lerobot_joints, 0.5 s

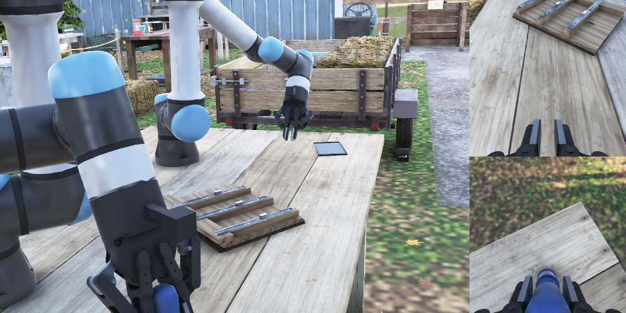R joints -43 4 119 148 84 -15, 570 -676 195, 37 -21 -91, -46 -89 2, 31. L joints -42 3 127 96 58 38, 451 420 112, 0 -71 -70, -100 0 0, 14. Camera 804 -1100 524, -32 90 -30, 95 32 -5
{"right_j1.pos": -42.9, "right_j2.pos": 4.2, "right_j3.pos": 119.1, "right_j4.pos": 147.8, "right_j5.pos": 84.0, "right_j6.pos": -14.8, "right_grip.pos": 37, "left_j1.pos": -42.1, "left_j2.pos": 2.8, "left_j3.pos": 127.2, "left_j4.pos": 96.2, "left_j5.pos": 58.1, "left_j6.pos": 38.1, "left_grip.pos": 16}

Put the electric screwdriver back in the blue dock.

{"right_j1.pos": -43.1, "right_j2.pos": 4.3, "right_j3.pos": 119.4, "right_j4.pos": 148.5, "right_j5.pos": 83.5, "right_j6.pos": -14.8, "right_grip.pos": 72, "left_j1.pos": -42.1, "left_j2.pos": 2.8, "left_j3.pos": 127.2, "left_j4.pos": 96.2, "left_j5.pos": 58.1, "left_j6.pos": 38.1, "left_grip.pos": 16}
